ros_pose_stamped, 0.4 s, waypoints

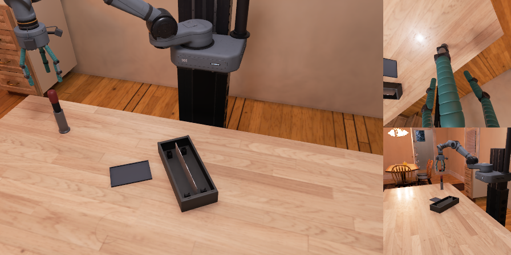R 434 -490 263, 1 0 -100, 0 -100 0, 100. Base. Camera 1294 323 886, -74 -21 -64, -27 96 -1
pose: {position: {x: 0.4343, y: -0.4898, z: 0.2628}, orientation: {x: -1.000, y: 0.001, z: -0.005, w: 0.002}}
gripper: {position: 0.1001}
base: {forward: 0.0000, left: 0.0000, turn_left: 0.000}

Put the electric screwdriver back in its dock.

finished: true
